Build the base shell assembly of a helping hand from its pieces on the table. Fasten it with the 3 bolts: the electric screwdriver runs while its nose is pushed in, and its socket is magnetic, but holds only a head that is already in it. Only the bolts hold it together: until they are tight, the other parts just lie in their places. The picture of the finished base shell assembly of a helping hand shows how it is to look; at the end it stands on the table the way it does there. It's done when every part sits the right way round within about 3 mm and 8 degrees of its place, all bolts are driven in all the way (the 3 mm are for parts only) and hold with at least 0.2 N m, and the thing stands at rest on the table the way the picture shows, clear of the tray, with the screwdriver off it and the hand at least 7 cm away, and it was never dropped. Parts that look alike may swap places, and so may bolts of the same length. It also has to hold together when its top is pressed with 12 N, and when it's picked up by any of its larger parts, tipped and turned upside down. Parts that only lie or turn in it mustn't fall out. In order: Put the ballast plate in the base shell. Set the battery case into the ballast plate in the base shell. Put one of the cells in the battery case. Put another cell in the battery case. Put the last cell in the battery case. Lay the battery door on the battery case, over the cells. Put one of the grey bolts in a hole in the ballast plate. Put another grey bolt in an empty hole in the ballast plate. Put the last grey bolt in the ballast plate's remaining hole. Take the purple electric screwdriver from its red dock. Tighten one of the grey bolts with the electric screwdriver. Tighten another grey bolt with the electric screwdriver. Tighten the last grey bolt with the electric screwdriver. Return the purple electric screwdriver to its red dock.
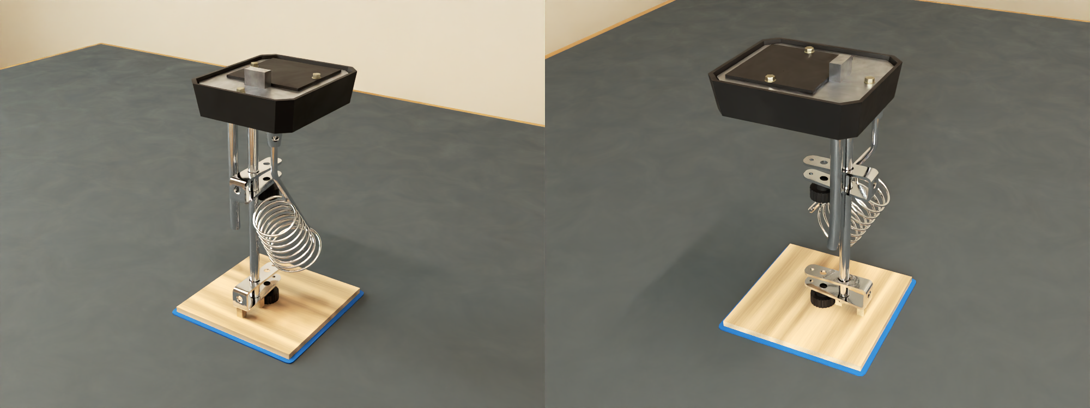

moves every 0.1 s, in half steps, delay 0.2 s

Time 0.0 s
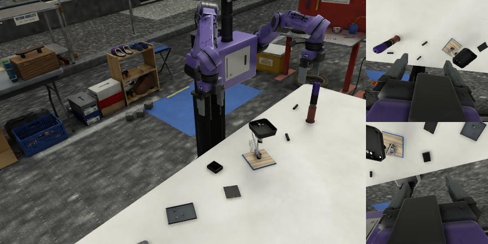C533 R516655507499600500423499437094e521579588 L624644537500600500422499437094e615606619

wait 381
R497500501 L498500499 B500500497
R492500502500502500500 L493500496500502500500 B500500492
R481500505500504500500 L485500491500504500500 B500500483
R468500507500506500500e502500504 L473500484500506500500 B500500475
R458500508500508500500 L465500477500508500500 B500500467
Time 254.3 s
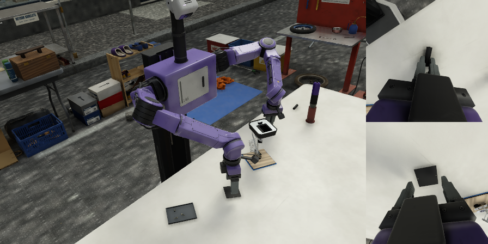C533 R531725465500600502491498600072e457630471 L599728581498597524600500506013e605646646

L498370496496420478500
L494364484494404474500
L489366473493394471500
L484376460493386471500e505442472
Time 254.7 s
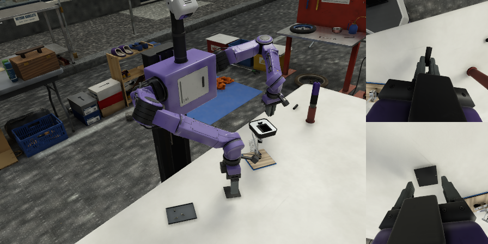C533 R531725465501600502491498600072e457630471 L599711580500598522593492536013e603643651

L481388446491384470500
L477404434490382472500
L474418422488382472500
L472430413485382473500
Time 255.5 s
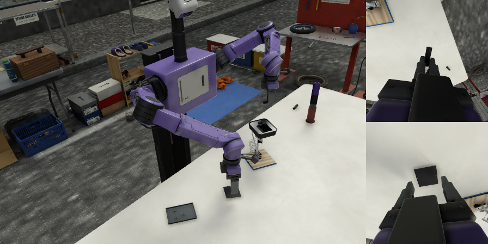C533 R531725465500600502491499600072e458629471 L592682561508598516495485599013e602622637

L461462398477382477500
L459460393476382479500e440422403
L460458388473382479500
L461460384474384482500
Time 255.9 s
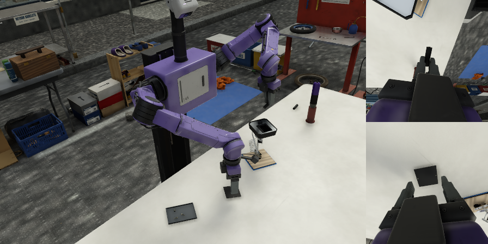C533 R531725465500600501491499600072e458629471 L586676546512599512437498578013e597608622

L459464383472386484500e414444398
L461474384474396485500
L463486388476408486500
L471510408478426490500
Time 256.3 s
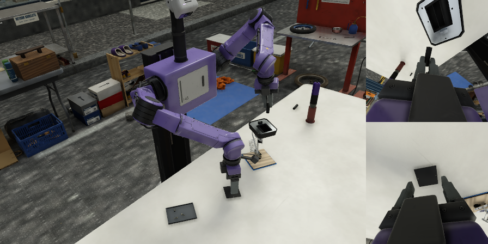C533 R531725465500600501491499600072e458630471 L580670529516598508405513527013e585597607

L478534432483442493500e459502433
L487548459486458495500
L492550480492472497500
L497538493
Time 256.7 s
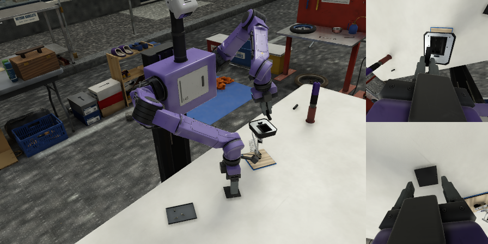C533 R531725465501600502491499600072e458630471 L575671515519598506403520486013e574594593

hold
hold
hold
hold
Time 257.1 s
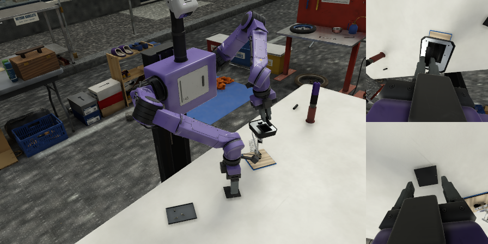C533 R531725465501600502491499600072e458629471 L575677513520598505405521477013e572595589

L500500500
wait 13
L500502500497500501500
L502506501
L502510501
L503512502
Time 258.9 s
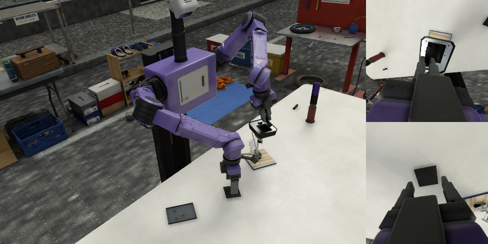C533 R531725465501600502491499600072e458629471 L575677513520598505405520476013e573595589

L502514501
L500516500
L497516501
L497516501
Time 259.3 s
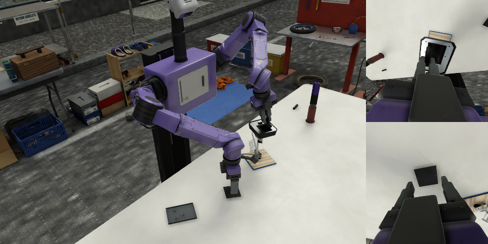C533 R531725465501600502491499600072e458629471 L575679513520598504405520476013e573595589

L499516502
L501516503
L501514503
L502512501e507506500
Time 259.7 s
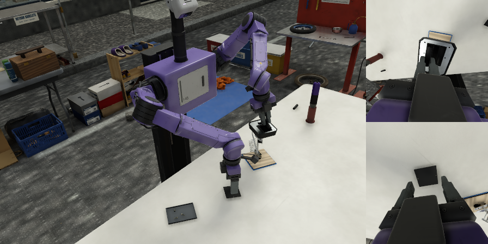C533 R531725465501600502491499600072e458629471 L575681513520598504405520476013e573596588

L500510500
L499510497
L501508496
L502506494
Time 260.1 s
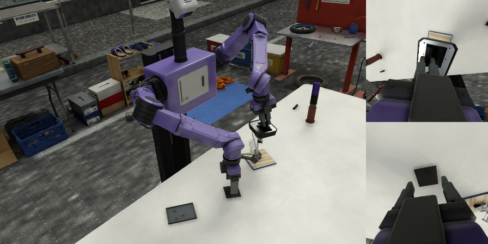C533 R531725465501600502491499600072e458630471 L575683514520598504405520476013e574597588

L501504496
L501504496
hold
L501504498
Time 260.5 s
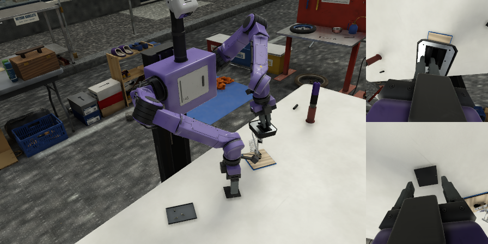C533 R531725465501600502491499600072e458630471 L575684513520598504405520476013e574598587

L501504498
L500506500
hold
L499506502
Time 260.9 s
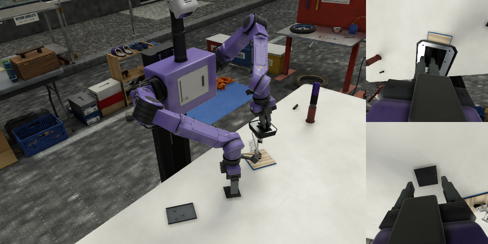C533 R531724465501600501491499600072e458630471 L575685513520598504405520476013e574598587

L499506502
hold
L500506500
hold
L500500500
hold
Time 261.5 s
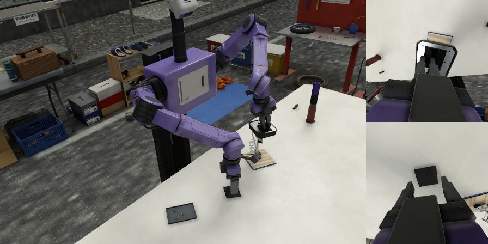C533 R531725465501600501491499600072e458630471 L575685513520598504405520476013e574598587

hold
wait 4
L500500500500500500514
L499500502500500500504
hold
